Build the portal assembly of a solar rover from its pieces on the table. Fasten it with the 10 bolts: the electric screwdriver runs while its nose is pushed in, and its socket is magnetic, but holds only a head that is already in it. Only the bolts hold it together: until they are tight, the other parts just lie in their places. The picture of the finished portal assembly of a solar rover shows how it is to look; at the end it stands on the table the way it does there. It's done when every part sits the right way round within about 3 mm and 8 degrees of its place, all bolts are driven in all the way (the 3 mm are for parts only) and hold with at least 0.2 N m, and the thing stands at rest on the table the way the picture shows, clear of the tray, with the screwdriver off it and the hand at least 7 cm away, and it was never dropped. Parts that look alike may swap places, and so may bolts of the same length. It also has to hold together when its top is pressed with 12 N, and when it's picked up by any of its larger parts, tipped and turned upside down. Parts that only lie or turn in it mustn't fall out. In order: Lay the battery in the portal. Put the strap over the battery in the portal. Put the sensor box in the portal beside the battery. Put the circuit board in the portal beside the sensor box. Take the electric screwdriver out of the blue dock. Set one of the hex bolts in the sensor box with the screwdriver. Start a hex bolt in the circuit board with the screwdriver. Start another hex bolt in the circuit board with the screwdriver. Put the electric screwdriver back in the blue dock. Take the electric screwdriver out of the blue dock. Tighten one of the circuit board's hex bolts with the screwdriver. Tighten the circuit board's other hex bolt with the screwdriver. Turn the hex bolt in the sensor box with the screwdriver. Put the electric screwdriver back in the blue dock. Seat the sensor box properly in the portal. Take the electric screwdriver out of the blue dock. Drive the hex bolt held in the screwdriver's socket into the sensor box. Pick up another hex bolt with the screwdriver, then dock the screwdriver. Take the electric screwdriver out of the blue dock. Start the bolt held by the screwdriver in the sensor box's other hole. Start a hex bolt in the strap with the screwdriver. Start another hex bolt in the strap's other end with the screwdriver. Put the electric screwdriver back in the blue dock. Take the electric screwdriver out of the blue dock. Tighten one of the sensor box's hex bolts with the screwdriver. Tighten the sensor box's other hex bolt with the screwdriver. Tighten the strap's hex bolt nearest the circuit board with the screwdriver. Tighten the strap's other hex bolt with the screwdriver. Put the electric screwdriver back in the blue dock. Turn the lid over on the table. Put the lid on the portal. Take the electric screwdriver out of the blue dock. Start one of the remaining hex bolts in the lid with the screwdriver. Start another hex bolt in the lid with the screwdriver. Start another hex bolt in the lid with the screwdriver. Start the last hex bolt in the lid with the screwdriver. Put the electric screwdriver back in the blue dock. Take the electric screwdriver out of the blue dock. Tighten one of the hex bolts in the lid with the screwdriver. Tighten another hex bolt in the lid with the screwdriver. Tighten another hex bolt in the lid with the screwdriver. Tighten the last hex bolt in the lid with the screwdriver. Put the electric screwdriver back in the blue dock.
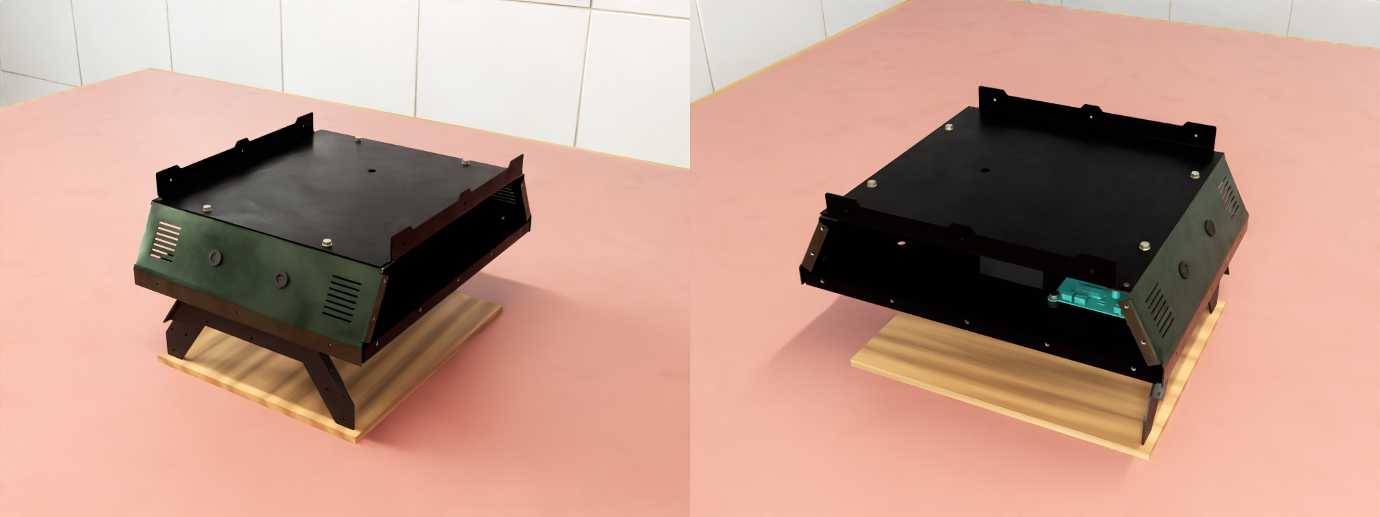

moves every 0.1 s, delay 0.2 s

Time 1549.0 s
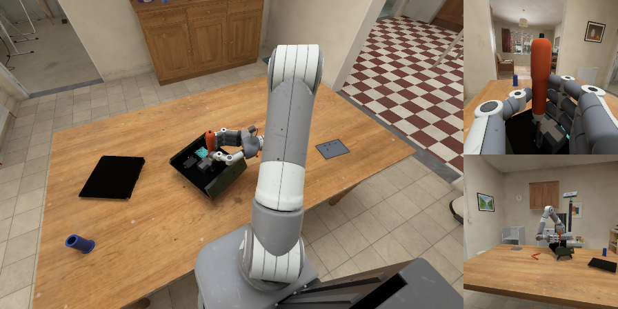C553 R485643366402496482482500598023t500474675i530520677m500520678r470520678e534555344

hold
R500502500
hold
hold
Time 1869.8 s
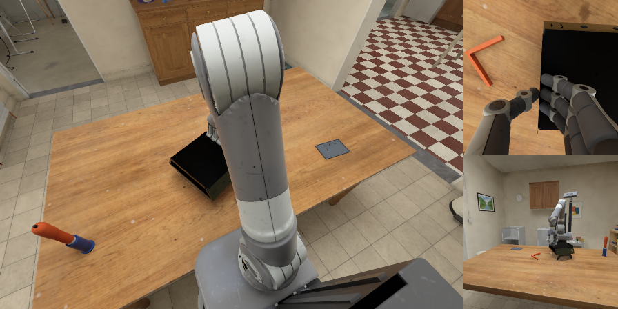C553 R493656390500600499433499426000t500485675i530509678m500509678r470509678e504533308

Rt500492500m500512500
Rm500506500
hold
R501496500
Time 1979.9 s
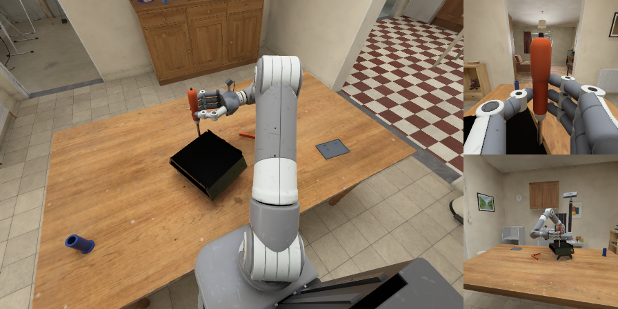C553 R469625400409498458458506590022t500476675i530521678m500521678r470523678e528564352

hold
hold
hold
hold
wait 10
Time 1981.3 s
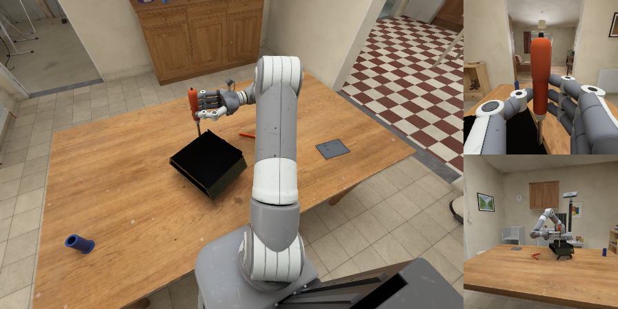C553 R469625400409498458458506591022t500476675i530521678m500521678r470523678e529564352

hold
hold
hold
hold
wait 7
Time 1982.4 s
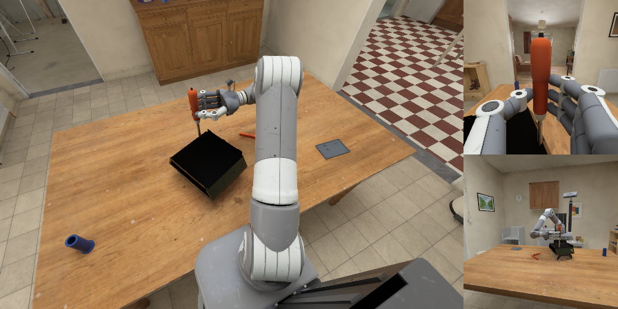C553 R469625400409498458458506591022t500476675i530521678m500521678r470523678e529564352

hold
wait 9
R499501499
R497504498
R496505498
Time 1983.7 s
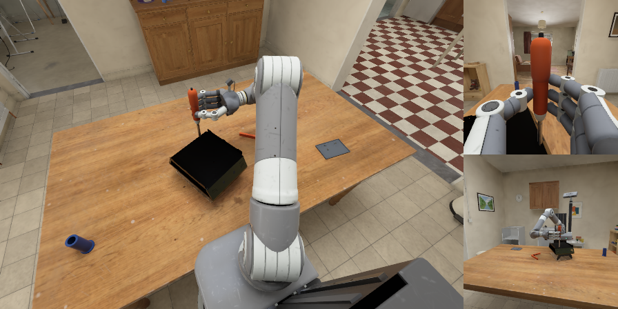C553 R469625400409498458458506591022t500476675i530521678m500521678r470523678e529564352

hold
hold
R501502500
hold
R501501500m500486495
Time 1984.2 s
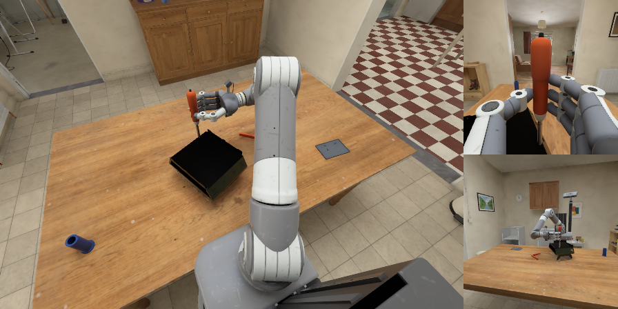C553 R467626400409498458458506591022t500476675i530521678m500521678r470523678e528565352

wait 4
R500502500
R500503500
hold
hold
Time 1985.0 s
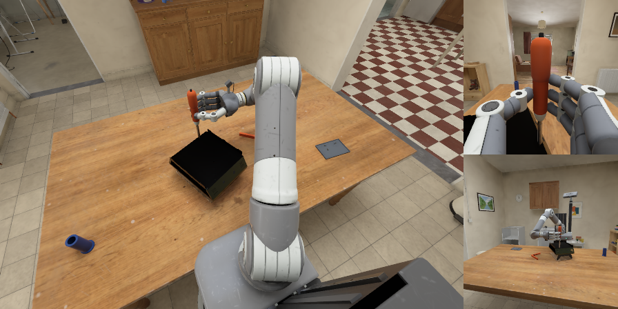C553 R468626400409498458458506591022t500476675i530521678m500521678r470523678e528565352

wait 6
R501499500
R502497500
R502497500
R502496501
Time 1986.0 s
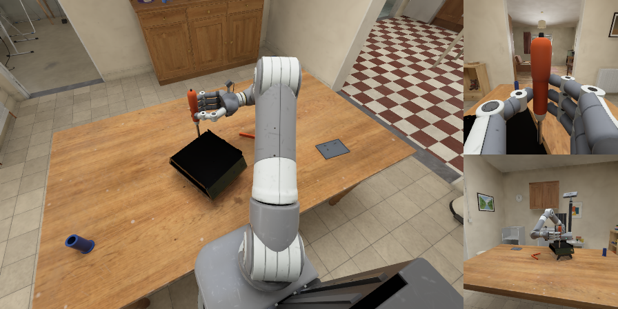C553 R468626400409498458458506591022t500476675i530521678m500521678r470523678e528565352

R501496500501500500500
R500498500
hold
hold
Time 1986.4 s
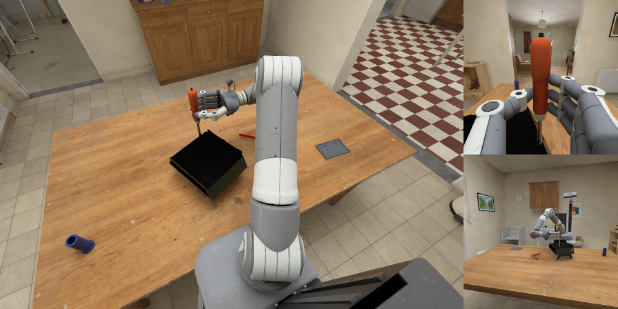C553 R469625400409499458458505591022t500476675i530521678m500521678r470523678e529564352

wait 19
Ri500487495
hold
hold
Rr500487495
hold
Rt500523491
hold
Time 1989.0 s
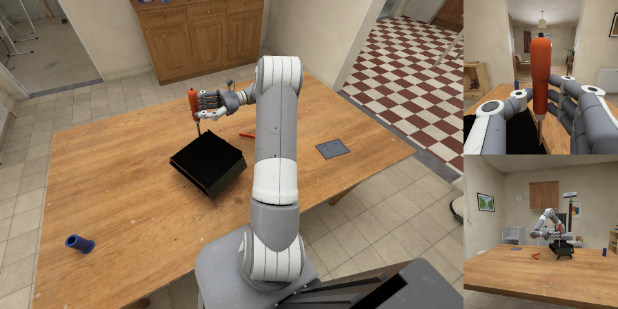C553 R469625400409499458458505591022t500476675i530521678m500521678r470523678e529564352

hold
Rm500487496r500487496
hold
R500500499
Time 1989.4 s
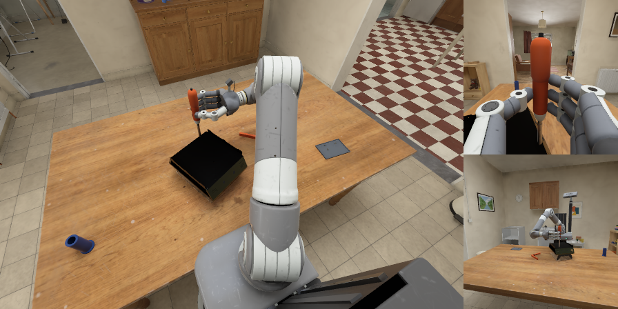C553 R469625400409499458458505591022t500475676i530520678m500521678r470522677e529564352

R498502498
R496504498
hold
hold
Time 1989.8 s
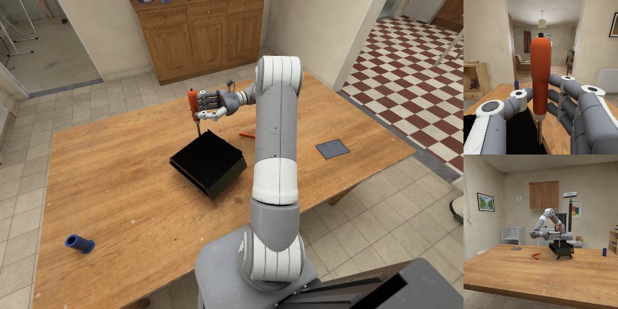C553 R468626400409499458458505591022t500475676i530520678m500521678r470522678e528564352

R501499500
R501499500
R501499500
hold
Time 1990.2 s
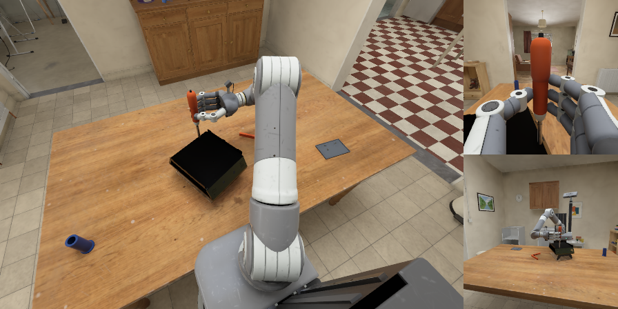C553 R468627400409499458458505591022t500475676i530520678m500521678r470522677e528564352

R500499500i500488496
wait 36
R500500500
R501501500
R501502500
R500502499
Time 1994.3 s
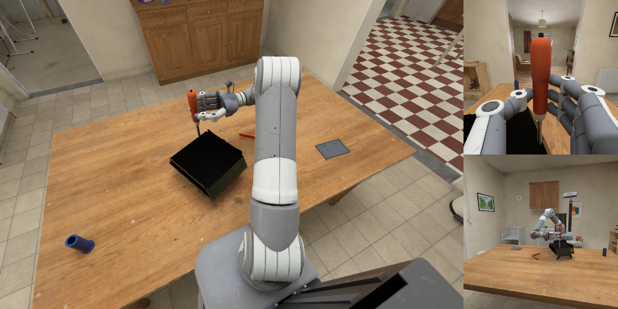C553 R468627400409499458458505591022t500475676i530521678m500521678r470522678e528565352

R500502499
hold
R500502500
hold
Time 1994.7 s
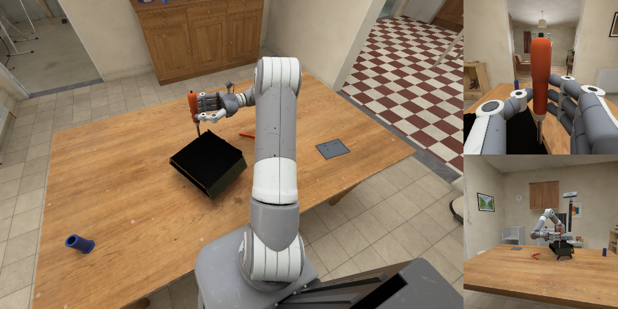C553 R468627400409498458458505591022t500475676i530521678m500521678r470522678e528565353

hold
hold
hold
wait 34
R500502500
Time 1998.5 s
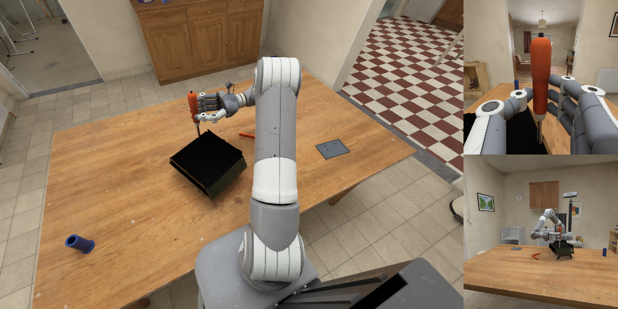C553 R468628400409499458458505591022t500475676i530521678m500521678r470522678e528565353

R500503500
R500504500
hold
hold
hold
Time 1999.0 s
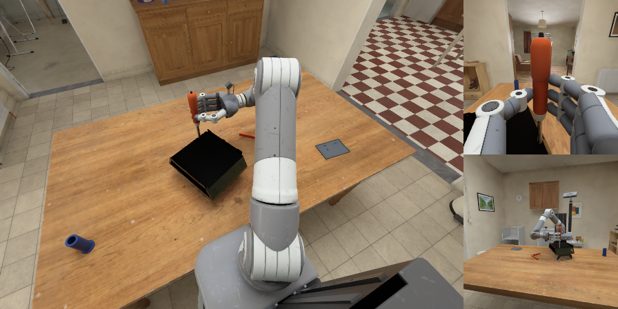C553 R468628400409498458458505591022t500475676i530521678m500521678r470522678e528566353

hold
hold
hold
hold
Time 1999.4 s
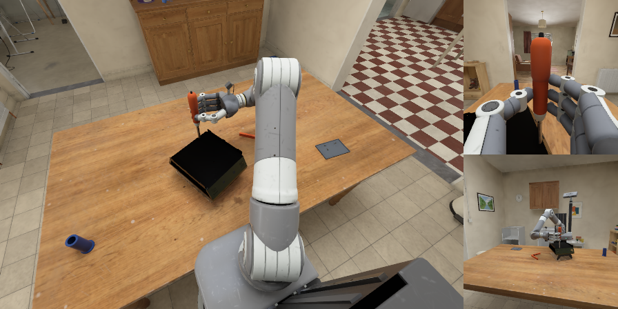C553 R468628400409498458458505591022t500475676i530521678m500521678r470522678e528566353

hold
hold
hold
hold
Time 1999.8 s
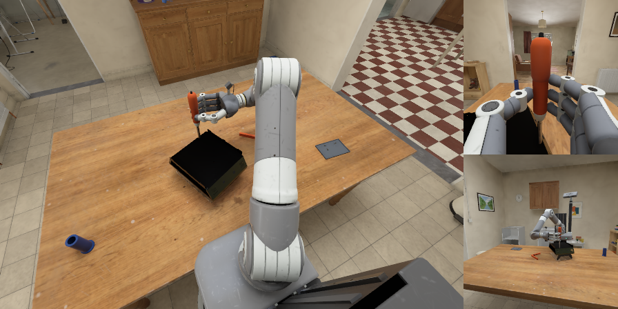C553 R468628400409498458458505591022t500475676i530521678m500521678r470522678e528566353

hold
hold
hold
hold
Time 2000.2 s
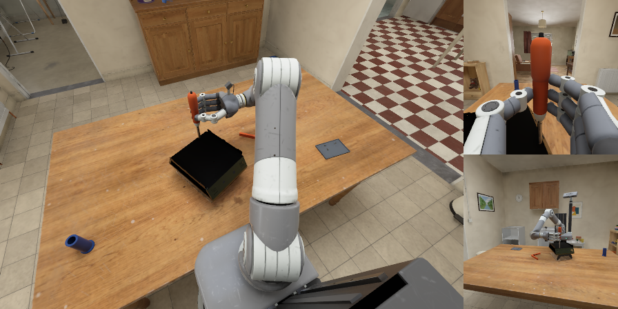C553 R468628400409498458458505591022t500475676i530521678m500521678r470522678e528566353

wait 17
Rt500524490
hold
hold
hold
hold
hold
hold
hold
R500500500
R500497500
R500493500
R500489500
R500486499
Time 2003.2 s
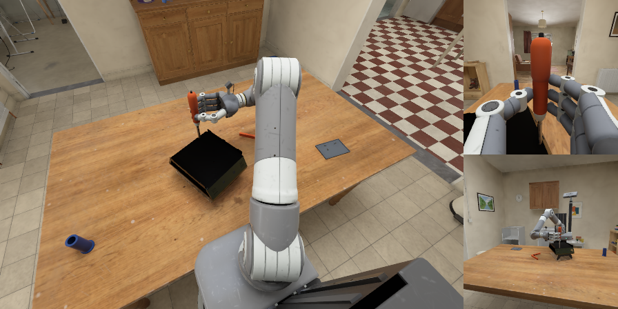C553 R468628400409499458458505591022t500475675i530521678m500521678r470522678e528565353

R501488499
R501492499
hold
R500498500
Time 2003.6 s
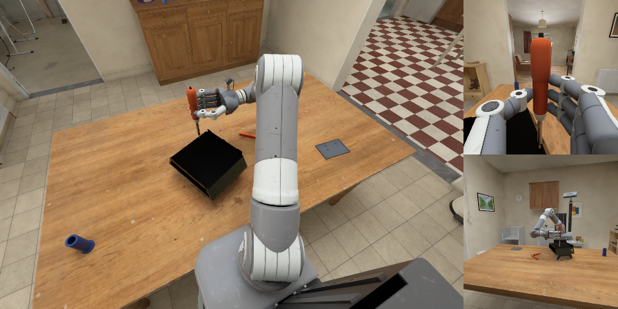C553 R468623400409499458458505591022t500475675i530521678m500521678r470522678e529563351

hold
hold
hold
hold
